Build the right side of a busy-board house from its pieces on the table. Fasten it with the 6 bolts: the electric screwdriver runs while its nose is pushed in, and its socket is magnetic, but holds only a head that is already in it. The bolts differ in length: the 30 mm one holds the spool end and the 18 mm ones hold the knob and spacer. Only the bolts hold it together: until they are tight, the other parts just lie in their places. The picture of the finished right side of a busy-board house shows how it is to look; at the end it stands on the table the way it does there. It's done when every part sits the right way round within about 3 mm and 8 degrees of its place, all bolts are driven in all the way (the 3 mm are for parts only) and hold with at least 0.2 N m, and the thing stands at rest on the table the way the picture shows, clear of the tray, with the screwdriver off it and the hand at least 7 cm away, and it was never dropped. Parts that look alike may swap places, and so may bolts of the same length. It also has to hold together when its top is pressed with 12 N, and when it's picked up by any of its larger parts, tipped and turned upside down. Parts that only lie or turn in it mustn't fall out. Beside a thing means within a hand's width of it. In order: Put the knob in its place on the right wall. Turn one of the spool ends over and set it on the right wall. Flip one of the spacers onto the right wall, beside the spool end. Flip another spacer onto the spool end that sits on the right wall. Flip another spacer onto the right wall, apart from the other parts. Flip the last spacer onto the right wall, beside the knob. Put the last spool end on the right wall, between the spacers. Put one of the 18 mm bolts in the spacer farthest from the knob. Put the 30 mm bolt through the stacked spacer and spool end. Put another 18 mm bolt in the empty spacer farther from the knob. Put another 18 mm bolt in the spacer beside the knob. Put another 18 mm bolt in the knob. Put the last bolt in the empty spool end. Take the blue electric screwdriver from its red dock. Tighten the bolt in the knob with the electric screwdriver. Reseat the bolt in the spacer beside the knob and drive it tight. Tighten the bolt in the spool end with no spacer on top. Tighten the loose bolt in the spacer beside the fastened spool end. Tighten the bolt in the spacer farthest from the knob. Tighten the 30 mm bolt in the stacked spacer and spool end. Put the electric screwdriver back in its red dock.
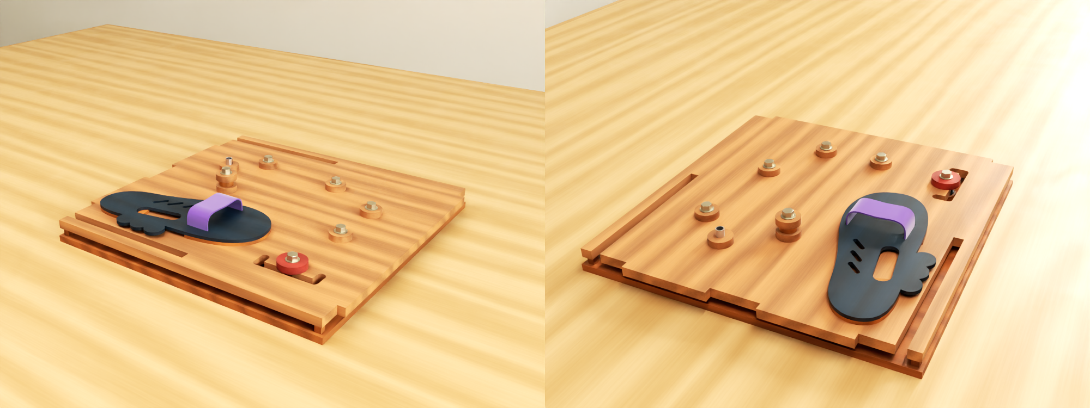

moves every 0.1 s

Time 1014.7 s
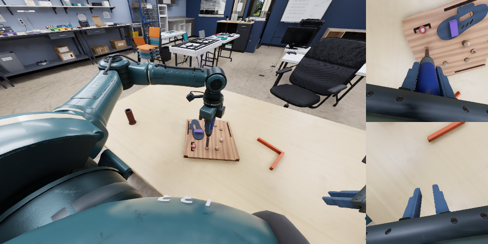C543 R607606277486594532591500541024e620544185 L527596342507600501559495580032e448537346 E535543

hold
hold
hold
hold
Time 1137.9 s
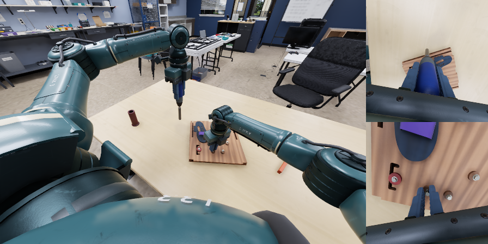C543 R535628337500600499592500540011e568556272 L495572369501600500560499580032e426528341 E535543

hold
hold
hold
hold
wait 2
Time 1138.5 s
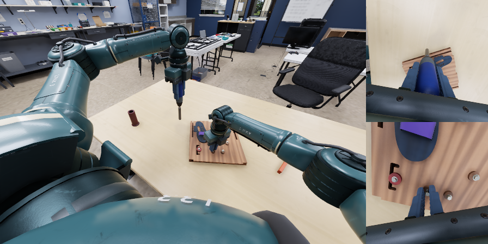C543 R535628337500600499592500540011e568556272 L495572369501600500560499580032e426528341 E535543

hold
hold
hold
hold
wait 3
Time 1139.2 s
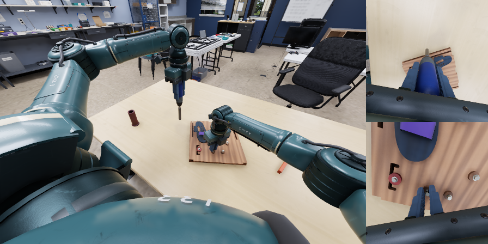C543 R535628337500600499592500540011e568556272 L495572369501600500560499580032e426528341 E535543

hold
hold
hold
hold
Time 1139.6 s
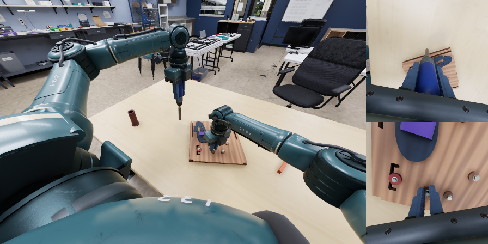C543 R535628337500600500592500540011e568556272 L495572369501600500560499580032e426528341 E535543

hold
hold
hold
hold
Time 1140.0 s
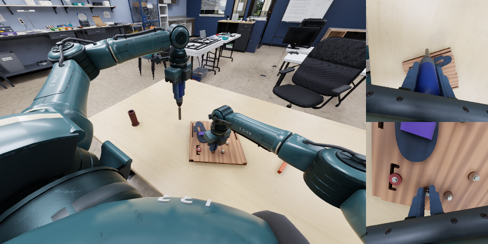C543 R535628337500600500592500540011e568556272 L495572369501600500560499580032e426528341 E535543

hold
hold
hold
hold
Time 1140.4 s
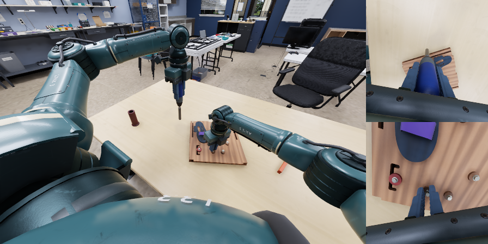C543 R535628337500600500592500540011e568556272 L495572369501600500560499580032e426528341 E535543

hold
hold
hold
hold
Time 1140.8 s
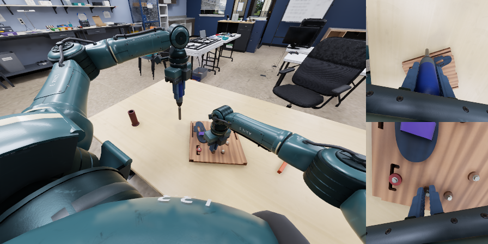C543 R535628337500600500592500540011e568556272 L495572369501600500560499580032e426528341 E535543

hold
hold
hold
hold
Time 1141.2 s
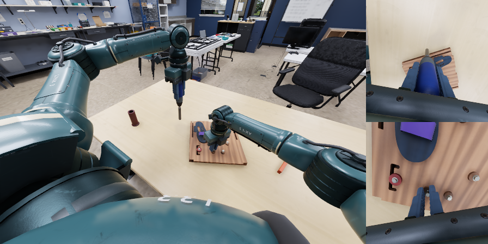C543 R535628338500600500592500540011e568556272 L495572369501600500560499580032e426528341 E535543

hold
hold
hold
hold
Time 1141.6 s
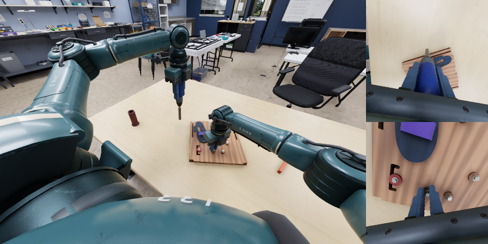C543 R535628338500600500592500540011e568556272 L495572369501600500560499580032e426528341 E535543

hold
hold
hold
hold
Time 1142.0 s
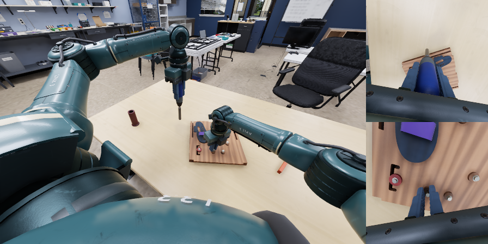C543 R535628338500600500591500540011e568556272 L495572369501600500560499580032e426528341 E535543

hold
hold
hold
hold
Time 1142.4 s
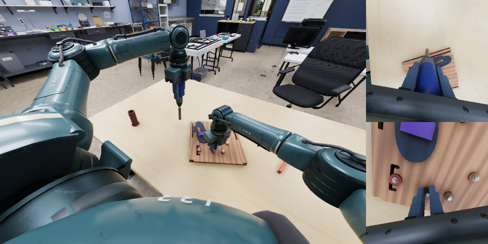C543 R535628337500600500592500540011e568556272 L495572369501600500560499580032e426528341 E535543

hold
hold
hold
hold
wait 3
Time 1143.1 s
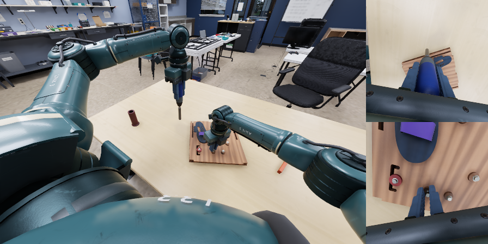C543 R535628338500600500592500540011e568556272 L495572369501600500560499580032e426528341 E535543

hold
hold
hold
hold
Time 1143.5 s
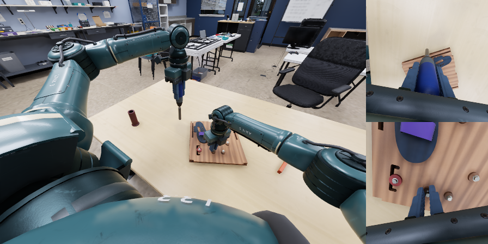C543 R535628338500600500592500540011e568556272 L495572369501600500560499580032e426528341 E535543

hold
hold
hold
hold
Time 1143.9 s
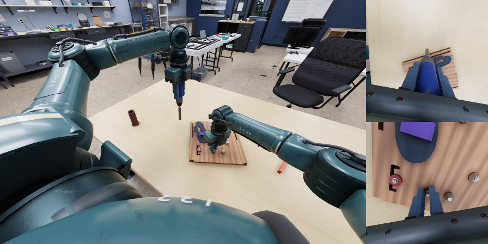C543 R535628337500600500592500540011e568556272 L495572369501600500560499580032e426528341 E535543

hold
hold
hold
hold
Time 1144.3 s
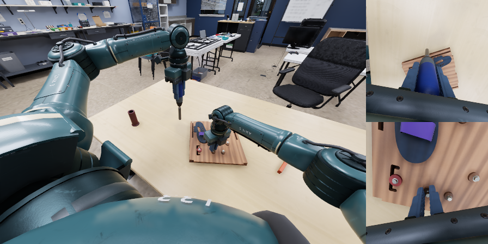C543 R535628337500600500592500540011e568556272 L495572369501600500560499580032e426528341 E535543

hold
hold
hold
hold
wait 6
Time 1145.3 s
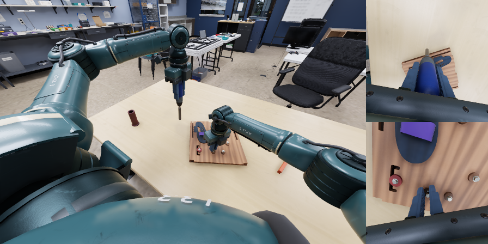C543 R535628338500600500592500540011e568556272 L495572369501600500560499580032e426528341 E535543

hold
hold
hold
hold
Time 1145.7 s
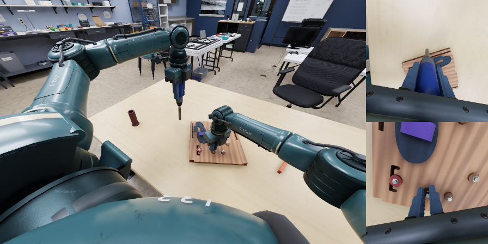C543 R535628338500600500592500540011e568556272 L495572369501600500560499580032e426528341 E535543

hold
hold
hold
hold
hold
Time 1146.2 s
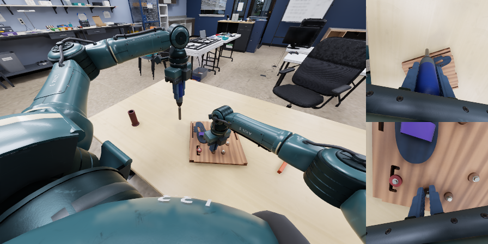C543 R535628338500600500592500540011e568556272 L495572369501600500560499580032e426528341 E535543

hold
hold
hold
hold
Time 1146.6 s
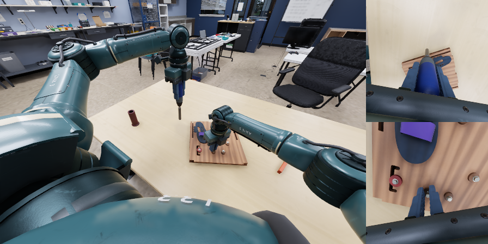C543 R535628338500600500592500540011e568557272 L495572369501600500560499580032e426528341 E535543

hold
hold
hold
hold
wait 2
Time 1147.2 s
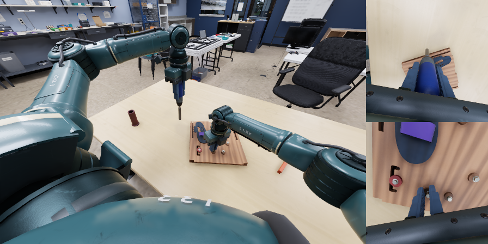C543 R535628338500600500592500540011e568556272 L495572369501600500560499580032e426528341 E535543

hold
hold
hold
hold
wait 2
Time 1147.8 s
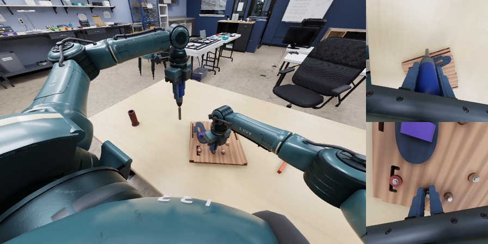C543 R535628338500600500592500540011e568557272 L495572369501600500560499580032e426528341 E535543

hold
hold
hold
hold
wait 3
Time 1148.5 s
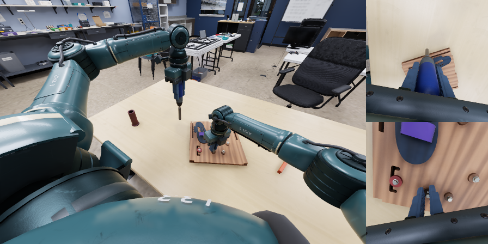C543 R535628338500600501592500540011e568556272 L495572369501600500560499580032e426528341 E535543

hold
hold
hold
hold
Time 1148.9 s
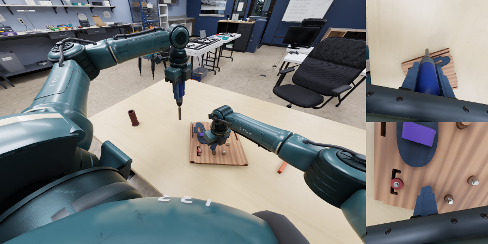C543 R535628338500600501591500540000e568556272 L495572369501600500560499580032e426528341 E535543

hold
hold
hold
hold
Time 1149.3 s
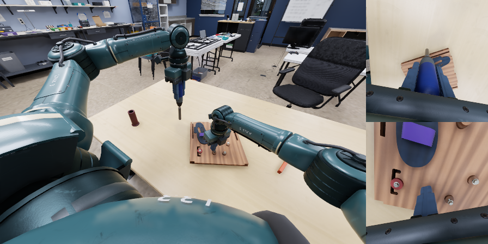C543 R535628338500600501592500540000e568556272 L495572369501600500560499580032e426528341 E535543

hold
hold
hold
hold
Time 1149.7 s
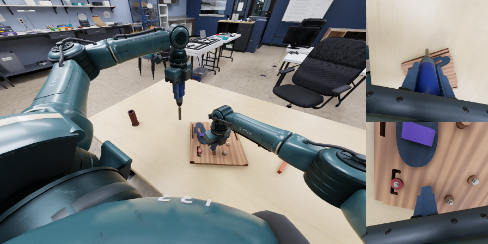C543 R535628338500600501592500540000e568556272 L495572369501600500560499580032e426528341 E535543

hold
hold
hold
hold
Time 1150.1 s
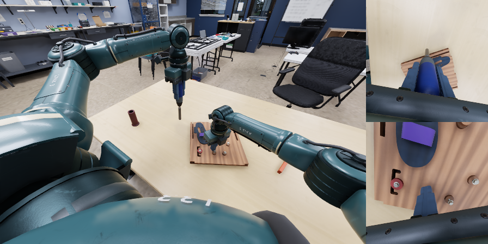C543 R535628338500600501592500540000e568556272 L495572369501600500560499580032e426528341 E535543

hold
hold
hold
hold
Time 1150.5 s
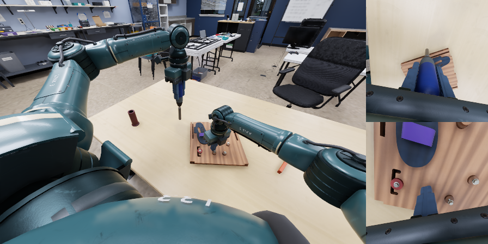C543 R535628338500600500592500540000e568556272 L495572369501600500560499580032e426528341 E535543

hold
hold
hold
hold
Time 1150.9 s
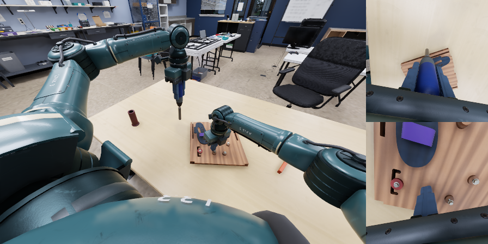C543 R535628338500600500592500540000e568556272 L495572369501600500560499580032e426528341 E535543

hold
hold
hold
hold
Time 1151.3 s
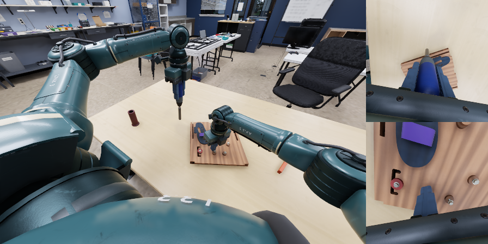C543 R535628338500600500592500540000e568556272 L495572369501600500560499580032e426528341 E535543

hold
hold
hold
hold
hold
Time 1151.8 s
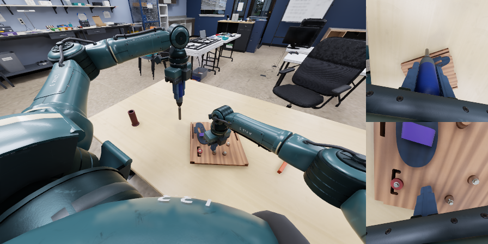C543 R535628338500600500592500540000e568556272 L495572369501600500560499580032e426528341 E535543

hold
hold
hold
hold
hold
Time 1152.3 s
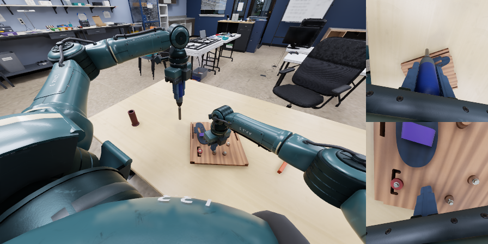C543 R535628338500600500592500540000e568556272 L495572369501600500560499580032e426528341 E535543

hold
hold
hold
hold
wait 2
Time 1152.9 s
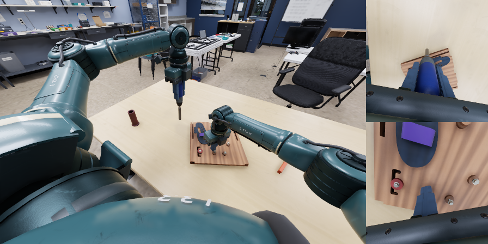C543 R535628338500600500592500540000e568556272 L495572369501600500560499580032e426528341 E535543

hold
hold
hold
hold
hold
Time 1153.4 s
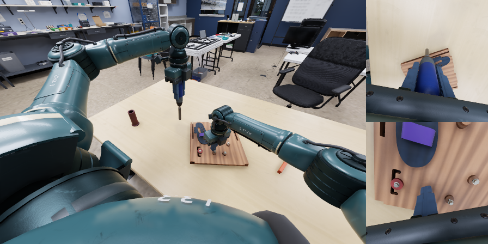C543 R535628338500600500592500540000e568556272 L495572369501600500560499580032e426528341 E535543

hold
hold
hold
hold
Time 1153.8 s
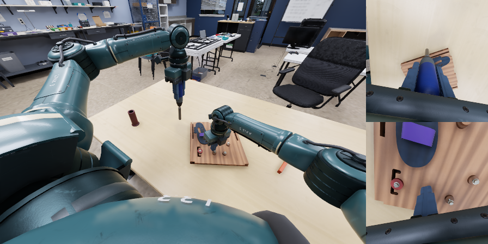C543 R535628338500600500592500540000e568556272 L495572369501600500560499580032e426528341 E535543

hold
hold
hold
hold
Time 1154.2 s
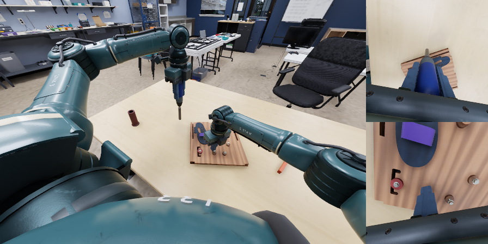C543 R535628338500600500592500540000e568556272 L495572369501600500560499580032e426528341 E535543

hold
hold
hold
hold
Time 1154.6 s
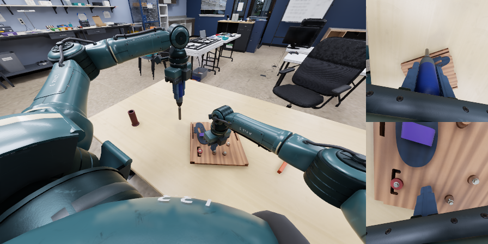C543 R535628338500600500592500540000e568556272 L495572369501600500560499580032e426528341 E535543

hold
hold
hold
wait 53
R500498500500500500524
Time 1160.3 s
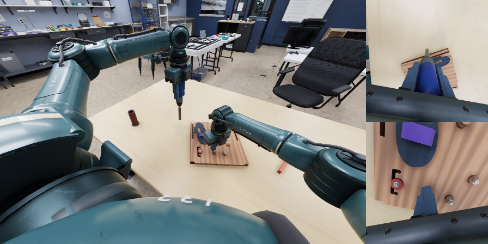C543 R535628338500600500592500540000e568556272 L495572369501600500560499580032e426528341 E535543

R500493500
R500488499
R501485496
R502485493
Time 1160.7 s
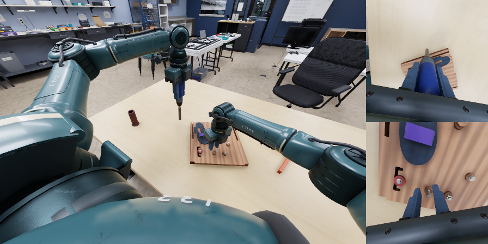C543 R535623337500600500592500540024e570554272 L495572369501600500560499580032e426528341 E535543

R502489492
R502493493
R501497496
hold
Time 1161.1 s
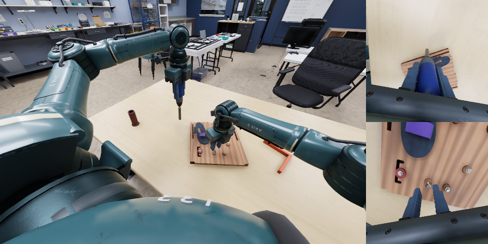C543 R535620334500600500591500540024e574552271 L495572369501600500560499580032e426528341 E535543

R500500499
hold
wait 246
R500501500502500501497
R501505499505500502500
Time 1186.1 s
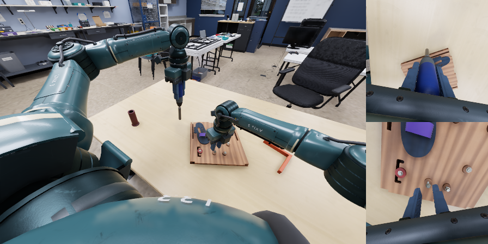C543 R535620334500600501592500540021e575552270 L495572369501600500560499580032e426528341 E535543

R502510499508500503500
R502514499510500503500
R501514500509500503500
R500512500505500502500
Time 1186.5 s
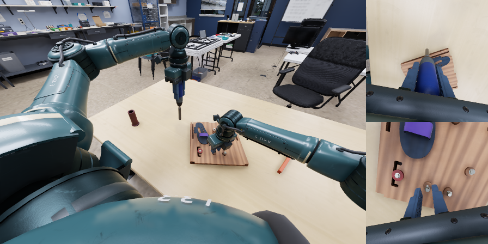C543 R536625334496599513592498540021e582555267 L495572369501600500560499580032e426528341 E535543

R499509500
R500505500
R500502500
R500501500
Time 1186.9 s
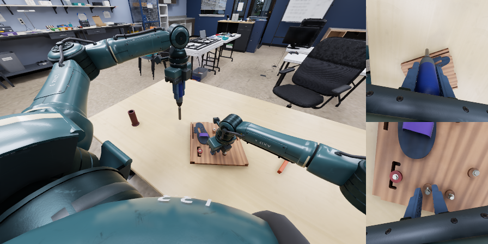C543 R536628334495599516592498540021e582557266 L495572369501600500560499580032e426528341 E535543

R500501500500500500479
hold
hold
hold
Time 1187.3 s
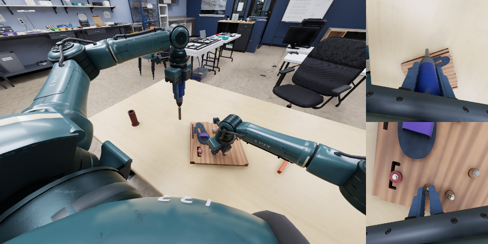C543 R536628334495599516592498540010e582557266 L495572369501600500560499580032e426528341 E535543

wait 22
R500499500
R501498500
R501498500499500499500
R499499500496500499500
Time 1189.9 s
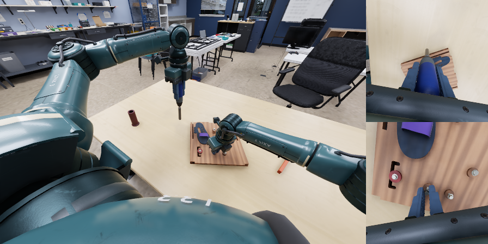C543 R536628334496599514592498540010e582556266 L495572369501600500560499580032e426528341 E535543

R497500501494500498500
R496500501494500498500
R497499500494500498500
R498499500494500498500
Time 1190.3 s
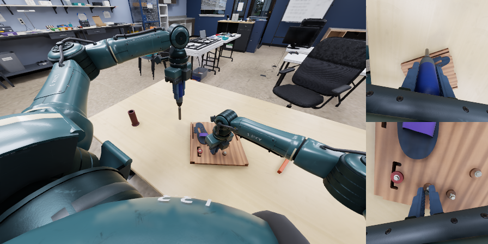C543 R535628334498600505592500540010e576556269 L495572369501600500560499580032e426528341 E535543

R498500501495500498500
R499500501497500499500
R500500500498500500500
hold
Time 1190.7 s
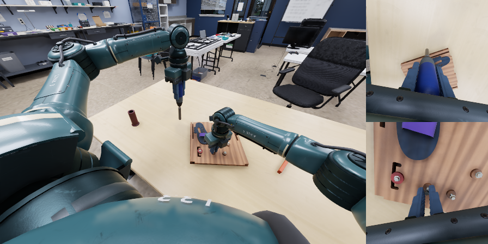C543 R535628334499600500592501540010e572556271 L495572369501600500560499580032e426528341 E535543

hold
hold
hold
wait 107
R500500500499500502500
